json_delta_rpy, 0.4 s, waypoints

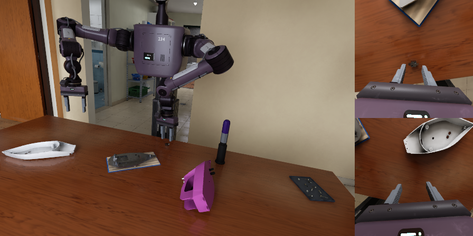R 406 -301 172, 0 0 -100, 36 -93 0, 65. L 260 138 47, 2 7 -100, -32 -95 -7, 43. Base. Camera 1187 418 493, -92 -23 -32, -27 96 8

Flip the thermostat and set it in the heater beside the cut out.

{"right": {"position": {"x": 0.3, "y": 0.5, "z": 0.0}}, "left": {"position": {"x": 0.9, "y": 2.8, "z": -29.9}, "rotation": {"roll": 0.0, "pitch": 0.1, "yaw": 0.0}}, "base": {"forward": 0.0, "left": 0.1, "turn_left": 0.0}}
